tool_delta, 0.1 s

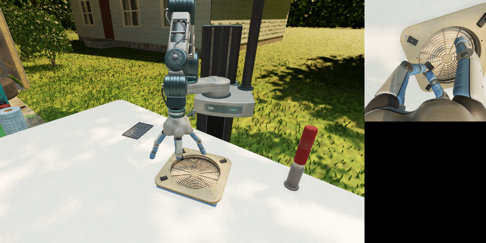R -17 451 597, 1 100 -4, 12 -4 -99, 5, tips 0 -10 157, 97 0 156, 0 14 157, -97 0 156. Base. Camera 523, 0 47 88, 100 0 0

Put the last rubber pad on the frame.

R525547500499501491495t500511493i501500500m500483490r499500500 B500500500
